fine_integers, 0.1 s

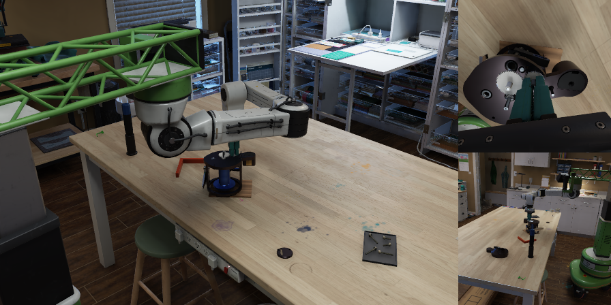R 768 183 144, 0 0 -100, 84 -54 0, 7. Base. Camera -340 -873 896, 64 63 -44, 69 -72 -2
76828,18253,14415,-27533,-15069,-28,688,0,0,0

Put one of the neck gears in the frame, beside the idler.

76845,18254,14278,-27499,-15131,-25,2188,1,2,0
